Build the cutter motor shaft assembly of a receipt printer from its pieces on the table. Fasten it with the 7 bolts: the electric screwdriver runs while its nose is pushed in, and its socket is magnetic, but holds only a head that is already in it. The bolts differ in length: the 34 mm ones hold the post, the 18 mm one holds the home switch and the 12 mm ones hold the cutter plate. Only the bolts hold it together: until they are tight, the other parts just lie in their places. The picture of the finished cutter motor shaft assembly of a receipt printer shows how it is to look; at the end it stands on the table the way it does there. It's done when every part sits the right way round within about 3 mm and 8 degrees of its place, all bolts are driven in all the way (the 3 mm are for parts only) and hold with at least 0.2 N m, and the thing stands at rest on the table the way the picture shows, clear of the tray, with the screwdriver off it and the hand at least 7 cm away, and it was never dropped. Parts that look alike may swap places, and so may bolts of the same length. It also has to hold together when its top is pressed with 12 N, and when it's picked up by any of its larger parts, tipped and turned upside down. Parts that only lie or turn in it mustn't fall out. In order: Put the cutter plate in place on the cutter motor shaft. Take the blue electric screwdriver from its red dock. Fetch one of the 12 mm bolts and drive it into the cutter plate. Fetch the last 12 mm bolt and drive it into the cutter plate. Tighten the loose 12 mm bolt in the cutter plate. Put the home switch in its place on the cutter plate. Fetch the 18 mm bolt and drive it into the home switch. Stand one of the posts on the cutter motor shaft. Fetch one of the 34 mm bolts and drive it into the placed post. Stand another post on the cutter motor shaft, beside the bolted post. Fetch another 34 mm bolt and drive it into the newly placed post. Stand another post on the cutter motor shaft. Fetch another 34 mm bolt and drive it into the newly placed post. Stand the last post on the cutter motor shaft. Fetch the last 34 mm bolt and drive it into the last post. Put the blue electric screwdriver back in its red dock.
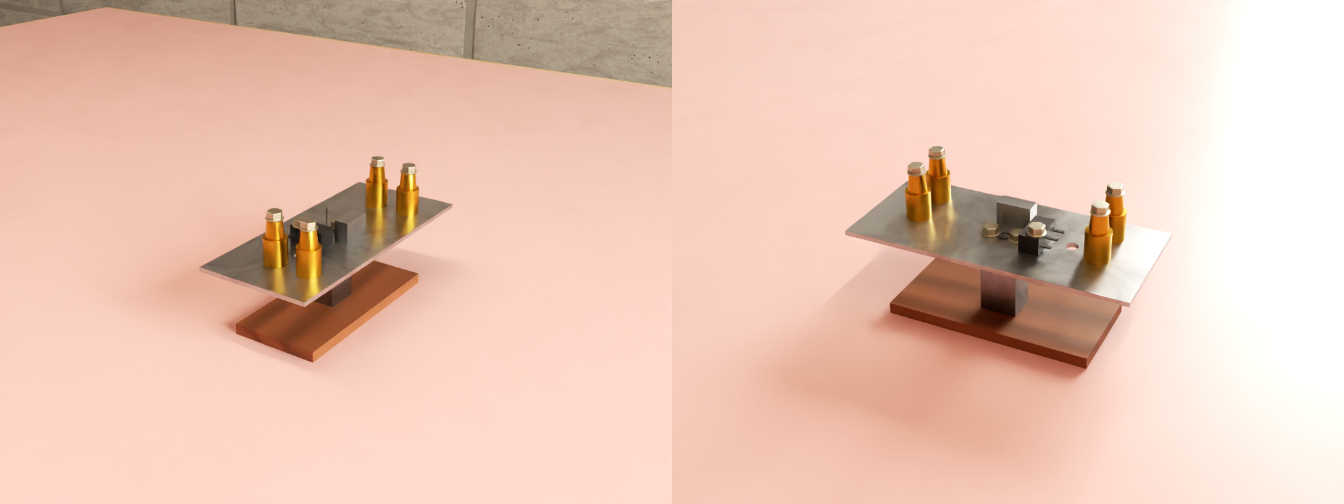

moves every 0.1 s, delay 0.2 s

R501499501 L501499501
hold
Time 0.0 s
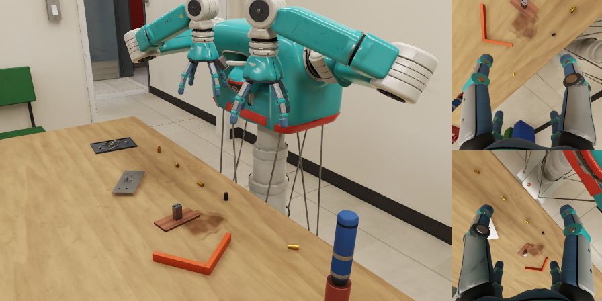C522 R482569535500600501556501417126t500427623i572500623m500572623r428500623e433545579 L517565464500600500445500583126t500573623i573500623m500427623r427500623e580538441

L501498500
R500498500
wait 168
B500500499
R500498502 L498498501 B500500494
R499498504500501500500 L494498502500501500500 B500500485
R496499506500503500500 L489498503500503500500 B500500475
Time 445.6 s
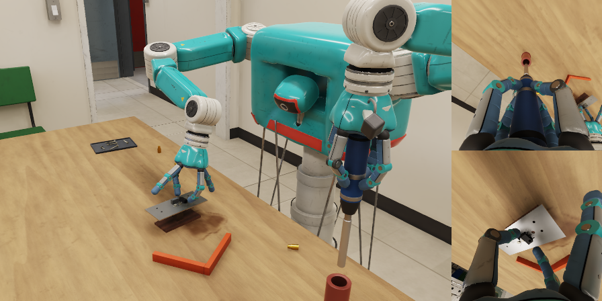C522 R472622475478595476572500430033t500477623i596500608m500523623r403500608e451553550 L542564382500600500416500446023t500517621i518500622m500480622r481500622e613521396

Li462504467m501538470r539504466
Li462504467m501538470r539504466
Li462504467m501538470r539504466
Li462504467m501538470r539504466
Li462504467m501538470r539504466
Li462504467m501538470r539504466
Li462504467m501538470r539504466
Li462504467m501538470r539504466
Li462504467m501538470r539504466
Li462504467m501538470r539504466
Li462504467m501538470r539504466
Li462504467m501538470r539504466
Li462504467m501538470r539504466
Li462504467m501538470r539504466
Li462504467m501538470r539504466
Li462504467m501538470r539504466
Li462504467m501538470r539504466
Li462504467m501538470r539504466
Li462504467m501538470r539504466
L500499501i462504467m501538470r539504466
L500506502500501501500i462504467m501538470r539504466
L500515503i462504467m501538470r539504466
L501527502i462504467m501538470r539504466e503503500
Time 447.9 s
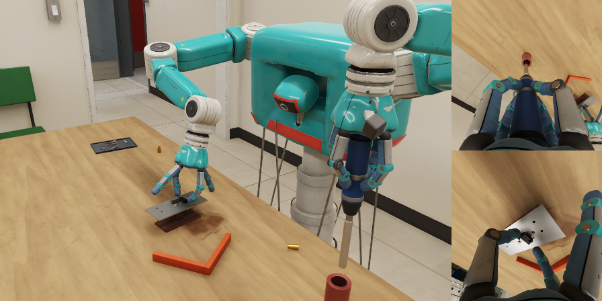C522 R472622475478595477572500430033t500477623i596500608m500523623r403500608e451553550 L542564382500600500416500446023t500517621i518500622m500480622r481500622e613521396

L501536501499500500500i462504467m501538470r539504466
L500536500i462504467m501538470r539504466
L500531500i462504467m501538470r539504466
L500521501i462504467m501538470r539504466
L500512501i462504467m501538470r539504466
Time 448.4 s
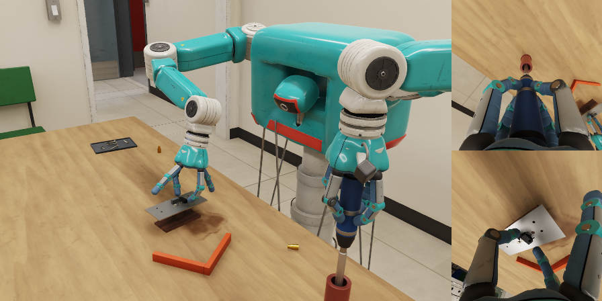C522 R472622475478595477572500430033t500477623i596500608m500523623r403500608e451553550 L542580382499600500416499446023t500517621i518500622m500481622r481500622e614524395

L501505501i462504467m501538470r539504466
Li462504467m501538470r539504465
Li462504467m501538470r539504465
Li462504467m501538470r539504466
Li462504467m501538470r539504466
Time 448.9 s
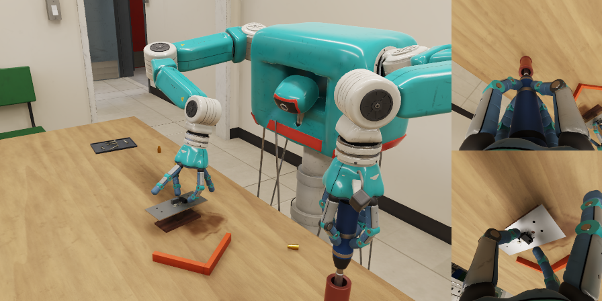C522 R472622475478595477572500430033t500477623i596500608m500523623r403500608e451553550 L542588382499600499416499446023t500517621i518500622m500481622r481500622e614526395

Li462504467m501538470r539504466
Li462504467m501538470r539504465
Li462504467m501538470r539504465
Li462504467m501538470r539504465
Li462504467m501538470r539504466
Li462504467m501538470r539504466
Li462504467m501538470r539504465
Li462504467m501538470r539504465
Li462504467m501537470r539504465
Li462504467m501537470r539504465
Li462504467m501537470r539504465
L500500501i462504467m501538470r539504465
L500506500i462504467m501537470r539504465
L501511500i462504467m501537470r539504465
L502512500500499500500i462504467m501537470r539504465
L501509500i462504467m501537470r539504465
L501506500i462504467m501537470r539504465
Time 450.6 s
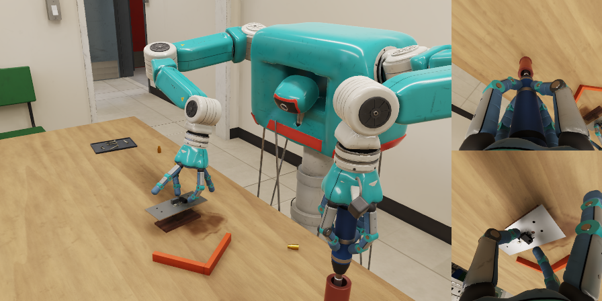C522 R472622475478595477572500430033t500477623i596500608m500523623r403500608e451553550 L542591382499600500416499446023t500517621i518500622m500480622r481500622e613527394

L501504501i462504467m501537470r539504465
L501503501i462504467m501537470r539504465
L501503501i462504467m501537470r539504465
L501502501i462504467m501537470r539504465
L500501501i462504467m501537470r539504465
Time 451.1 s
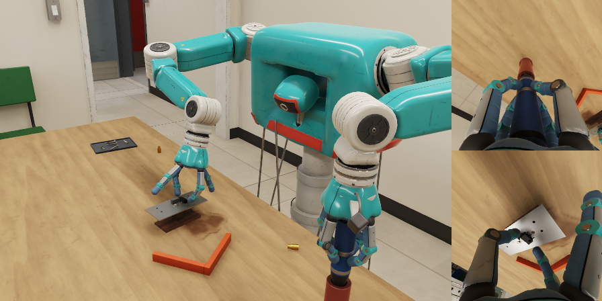C522 R472622475478595477572500430033t500477623i596500608m500523623r403500608e451553550 L542596382499600500416499446023t500517621i518500622m500480622r481500622e613529394

Li462504467m501537470r539504465
Li462504467m501537470r539504465
Li462504467m501537470r539504465
Li462504467m501537470r539504465
Li462504467m501537470r539504465
L500498501t500484491i477502487m501522488r523502486
Lt500501500i499500500m500501500r501500500
Lt500502500i501500500m500499500r499500500
Lt500502500i502500500m500498500r498500500
Lt500503500i502500500m500497500r497500500
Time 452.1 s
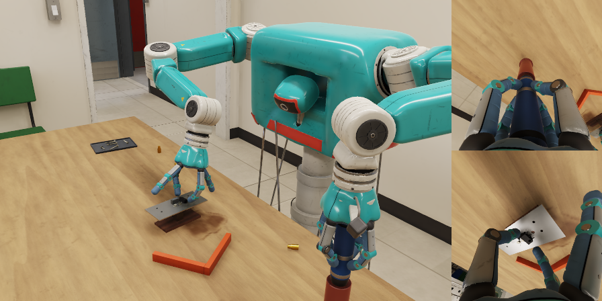C522 R472622475478595477572500430033t500477623i596500608m500523623r403500608e451553550 L542598382499600499416499446025t500518622i519500622m500480622r481500622e613529394

L501499501t500508500i508500500m500492500r492500500
Lt500515501i517500500m500484500r485500500
Li515500500m500487500
Lt500509501i510500501r491500501
Li503500500m500497500
